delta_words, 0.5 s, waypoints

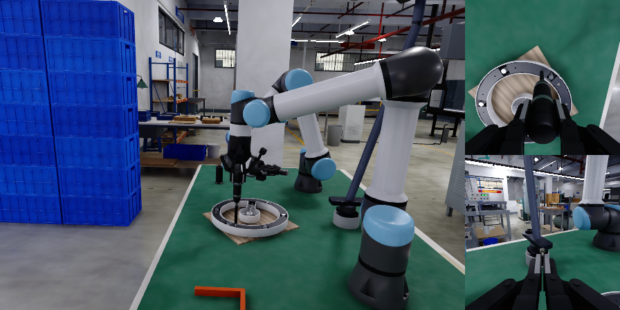R 231 367 1268, 86 0 -51, -51 0 -86, 2. L 29 315 1017, -2 100 1, -100 -2 1, 29. Camera 542, 1 23 97, 100 -3 0

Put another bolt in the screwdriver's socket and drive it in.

R right 0 close 2 L right 5 down 3 near 1 tipaway 0 close 29
